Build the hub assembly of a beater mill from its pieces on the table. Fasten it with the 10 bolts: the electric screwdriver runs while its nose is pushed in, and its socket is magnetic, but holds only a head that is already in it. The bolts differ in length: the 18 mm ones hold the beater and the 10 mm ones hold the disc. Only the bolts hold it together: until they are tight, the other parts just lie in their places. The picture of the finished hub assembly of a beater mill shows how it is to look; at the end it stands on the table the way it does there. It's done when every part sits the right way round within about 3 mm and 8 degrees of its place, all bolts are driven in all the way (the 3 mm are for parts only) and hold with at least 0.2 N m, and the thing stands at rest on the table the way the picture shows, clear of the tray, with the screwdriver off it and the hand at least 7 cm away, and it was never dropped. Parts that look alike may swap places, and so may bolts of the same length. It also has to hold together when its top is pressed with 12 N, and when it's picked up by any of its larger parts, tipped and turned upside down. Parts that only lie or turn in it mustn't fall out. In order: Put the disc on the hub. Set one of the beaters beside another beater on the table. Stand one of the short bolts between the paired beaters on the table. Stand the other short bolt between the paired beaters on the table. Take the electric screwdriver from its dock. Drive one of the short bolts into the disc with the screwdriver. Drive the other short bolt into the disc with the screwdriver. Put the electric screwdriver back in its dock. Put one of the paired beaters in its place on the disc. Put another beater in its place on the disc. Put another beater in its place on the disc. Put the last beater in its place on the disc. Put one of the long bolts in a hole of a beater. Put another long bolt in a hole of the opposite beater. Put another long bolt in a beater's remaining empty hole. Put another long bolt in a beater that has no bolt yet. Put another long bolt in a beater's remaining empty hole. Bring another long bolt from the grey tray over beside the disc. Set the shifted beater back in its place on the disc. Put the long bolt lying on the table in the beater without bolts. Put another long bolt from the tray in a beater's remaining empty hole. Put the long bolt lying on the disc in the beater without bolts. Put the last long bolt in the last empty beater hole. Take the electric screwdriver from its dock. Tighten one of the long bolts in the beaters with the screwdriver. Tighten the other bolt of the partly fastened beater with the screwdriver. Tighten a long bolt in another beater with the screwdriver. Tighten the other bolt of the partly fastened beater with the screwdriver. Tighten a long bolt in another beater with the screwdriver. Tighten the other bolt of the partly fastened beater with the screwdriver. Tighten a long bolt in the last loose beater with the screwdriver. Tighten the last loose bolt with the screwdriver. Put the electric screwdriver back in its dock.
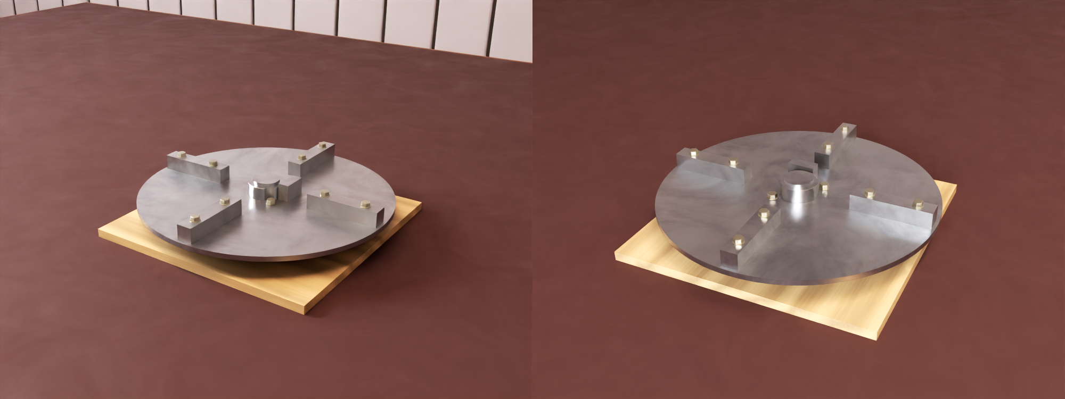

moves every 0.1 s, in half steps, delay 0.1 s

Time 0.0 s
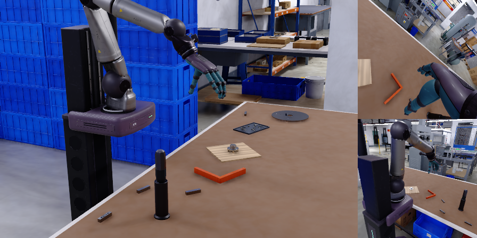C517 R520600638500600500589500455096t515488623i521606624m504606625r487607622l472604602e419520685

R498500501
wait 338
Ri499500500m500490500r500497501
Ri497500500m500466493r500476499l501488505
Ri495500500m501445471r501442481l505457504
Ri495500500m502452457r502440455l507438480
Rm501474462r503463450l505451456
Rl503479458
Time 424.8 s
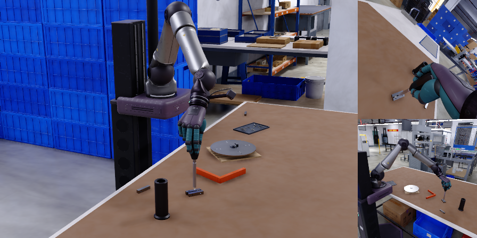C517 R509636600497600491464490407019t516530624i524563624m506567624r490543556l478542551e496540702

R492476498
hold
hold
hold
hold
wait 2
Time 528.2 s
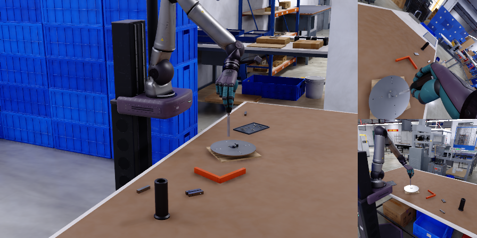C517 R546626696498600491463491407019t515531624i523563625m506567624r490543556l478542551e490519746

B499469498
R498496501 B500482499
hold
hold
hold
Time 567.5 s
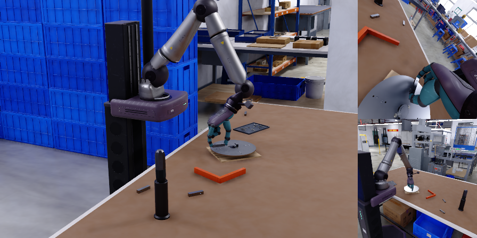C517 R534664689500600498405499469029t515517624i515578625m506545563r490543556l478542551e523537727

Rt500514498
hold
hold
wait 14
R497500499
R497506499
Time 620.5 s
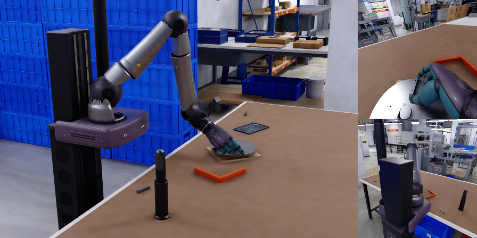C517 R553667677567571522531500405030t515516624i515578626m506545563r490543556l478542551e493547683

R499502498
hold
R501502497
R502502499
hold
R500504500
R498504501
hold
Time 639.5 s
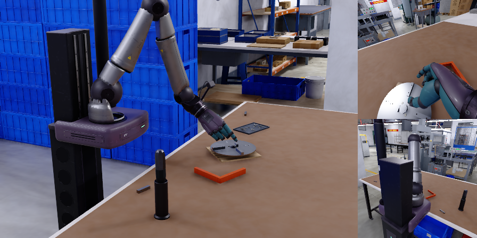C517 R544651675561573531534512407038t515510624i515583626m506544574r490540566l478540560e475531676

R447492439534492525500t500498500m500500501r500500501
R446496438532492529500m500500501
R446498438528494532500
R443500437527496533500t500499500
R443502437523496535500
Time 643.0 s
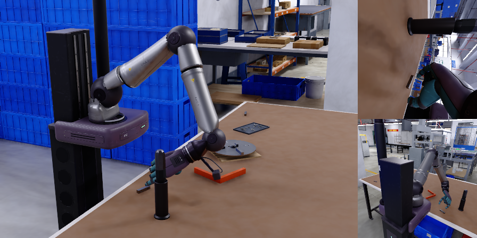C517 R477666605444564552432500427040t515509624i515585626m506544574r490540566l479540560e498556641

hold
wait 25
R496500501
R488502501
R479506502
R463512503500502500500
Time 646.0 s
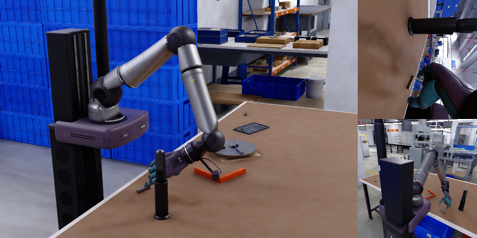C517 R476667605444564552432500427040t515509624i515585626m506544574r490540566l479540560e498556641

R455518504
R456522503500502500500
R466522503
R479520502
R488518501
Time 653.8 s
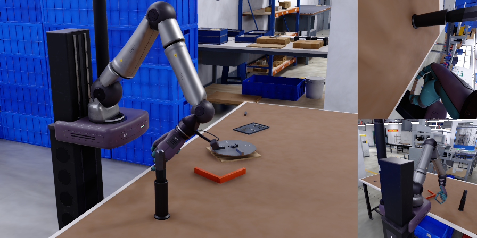C517 R480655618458571557445529422030t514516624i515578626m506545563r490543556l478542551e482537647

R553484558518486462500
R556486559516486460500
R557486560515486458500
R557486560515488458500
R557486563514488459500
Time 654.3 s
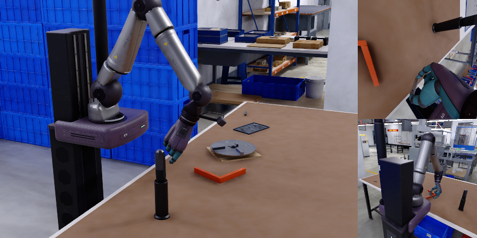C517 R493652632473574562466553422030t514516624i515578626m506545563r490543556l478542551e470528651

R556486566513488458500
R554488570513488458500
R552488571510490457500
R554490572510492457500
R557492577509492456500
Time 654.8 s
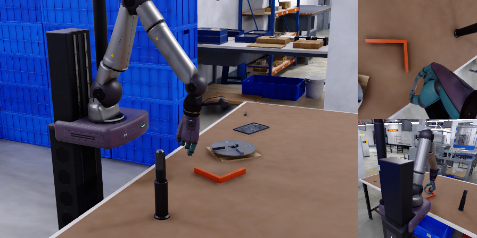C517 R507650647491574567492566425030t514516624i515578626m506545563r490543556l478542551e461524654

R558492579506494455500
R557492577504494456500
R555494579502496456500
R554498580500498454500
R552498581498500453500
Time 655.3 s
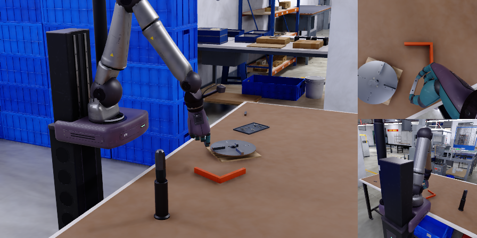C517 R521649665512571569519567428030t514516624i515578626m506545563r490543556l478542551e456522656

R554498580494502456500
R552500581491504458500
R549504583487506458500
R542506580483508461500
R536508575481510465500e541520593
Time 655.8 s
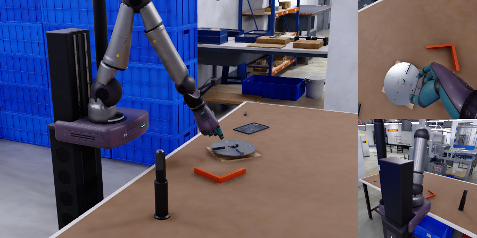C517 R534649682536568564538552424030t514516624i515578626m506545563r490543556l478542551e461523661

R529510572477512470500
R525514570471514474500
R519516567467514479500
R514520563464514483500
R507526553462514487500
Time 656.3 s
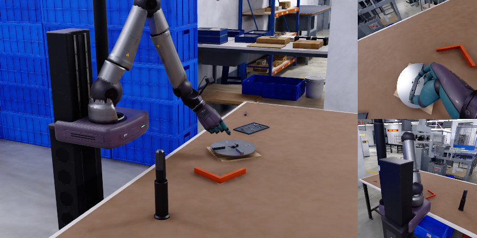C517 R541652698555570546539527412030t514516624i515578626m506545563r490543556l478542551e468528685

R500534546461514492500
R496538537466512496500
R495538528476508500500
R498534518486504500500
R502530513493502500500
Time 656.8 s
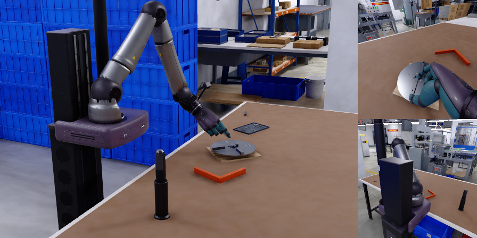C517 R542660706561576523532502405030t514516624i515578626m506545563r490543556l478542551e472539705

R503524508
R503516505
R501508502
hold
hold
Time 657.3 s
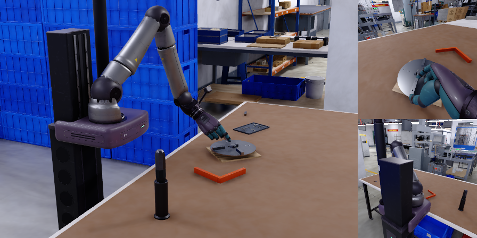C517 R543664708561576521532500405030t514516624i515578626m506545563r490543556l478542551e475544709

R499500498
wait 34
R497500499499500498500
R497504499499502498500
R497508499
R499510498501502497500
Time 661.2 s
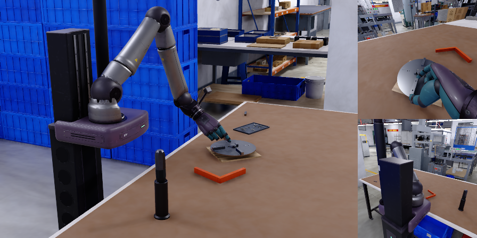C517 R543665707562576520531500405030t514516624i515578626m506545563r490543556l478542551e476544709

R499510498
R497508499
R497506499
R497504499
hold
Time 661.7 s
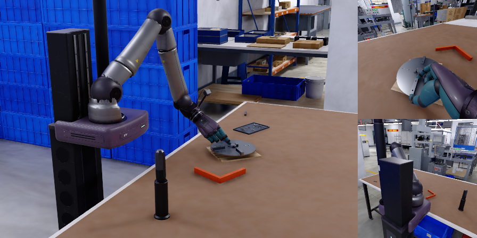C517 R543667708563575520531499405030t514516624i515578625m506545563r490543556l478542551e477546711

hold
R499502498
hold
hold
hold
R499502498500500500500
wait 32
Rt500512498i501488498
Rt500505500i500495500
Rt500499500i500501500
Rt500498500i500503500
Ri500502500
hold
Rt500497500i500504500
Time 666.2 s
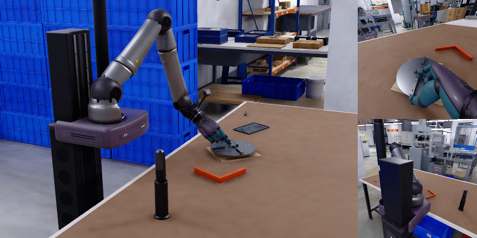C517 R543667708563575519531499405033t514514624i516579625m506545563r490543556l478542551e477547711

hold
Ri499505500
hold
Rt500497500i499505500m500500502r500499502l500499501
Rt501498500i499505500m500499506r500498503l500498504
Ri499505500m500498507r500497506l500499504
R496494498m500499507r500498507l500499505
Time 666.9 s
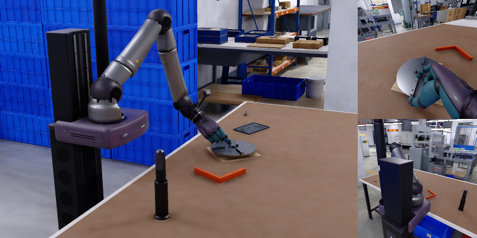C517 R543667708563575519531499405040t514509624i516585626m506544565r490542557l479541553e477547711

R496484498m500500506l500499504
R494466502i499500499r500500504l500499504
R490450507i500497500
R486442512
R483444511
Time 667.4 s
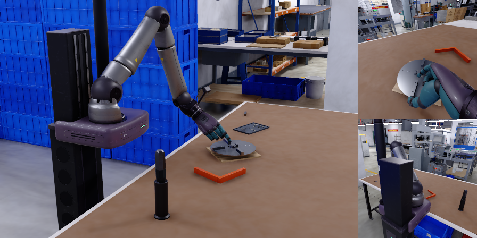C517 R542662708563575520531499405041t515509624i514587625m506543574r490540565l479539559e475543709

R487458509
R490472507
hold
hold
hold
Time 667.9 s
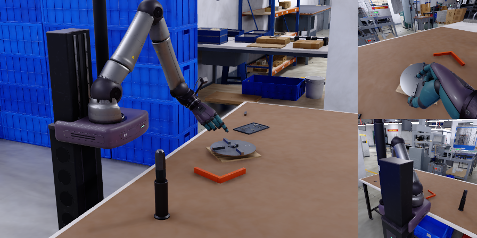C517 R540654710563575520531499405040t515509624i515585626m506543574r490540566l479539560e469537705

R499498498
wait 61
B500503500
B500509500
B500517500
B500524500
B500530500
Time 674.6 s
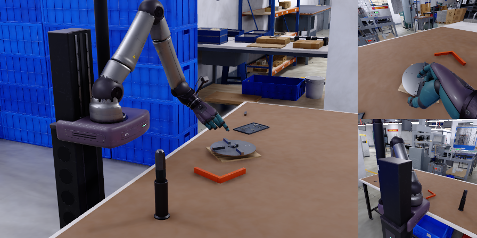C517 R541654713563575520531499405040t515509624i515585626m506543574r490540566l479539560e471537708

B500535500
B500541500
B500547500
B500552500
B500556500
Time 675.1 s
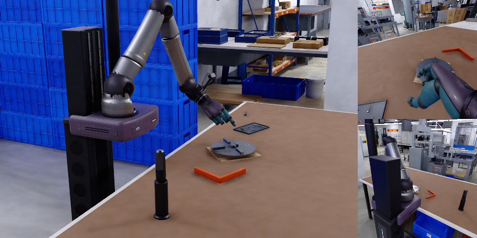C517 R550654731563575520531499405040t515509624i515585626m506543574r490540566l479539560e480537726

B499559500
B499562500
R497498499 B500565500
B500568500
B500569500
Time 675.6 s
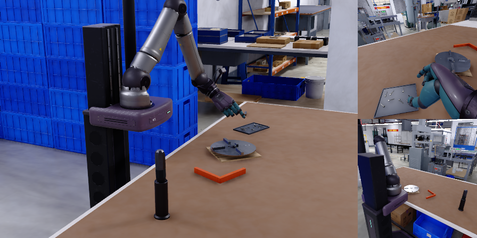C517 R565654761563575520531499405040t515509624i515585626m506543574r490540566l479539560e494537755

B500569500
B500569500
B500568500
B499567500
B499564501
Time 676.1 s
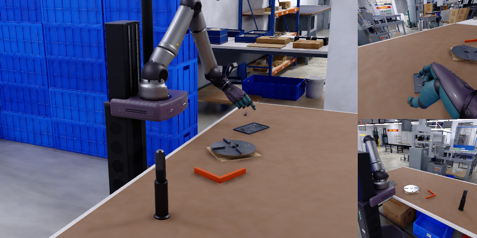C517 R582654794563575519530499405040t515509624i515585626m506543574r490540566l479539560e511537789

B500562500
B500558500
B500555500
B500550500
B500545500
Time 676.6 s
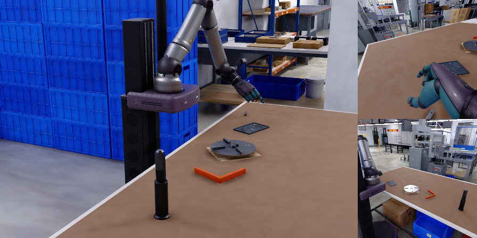C517 R596654824563575520531499405040t515509624i515585626m506543574r490540566l479539560e525537818

B500539500
B500533500
B500527500
B500521500
B500515500
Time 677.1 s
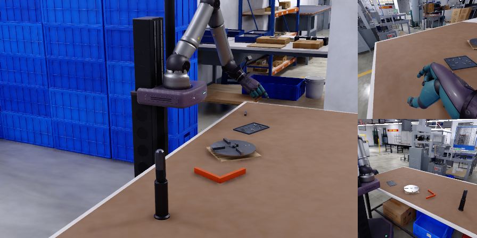C517 R605654842563575519531499405040t515509624i515585626m506543574r490540566l479539560e534537836

B500508500
hold
hold
hold
hold
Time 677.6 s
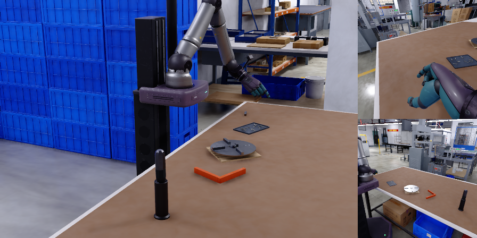C517 R607654846563575520531499405040t515509624i515585626m506543574r490540566l479539560e536537840

hold
hold
hold
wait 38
R496490498499502503500
R491480497499504506500
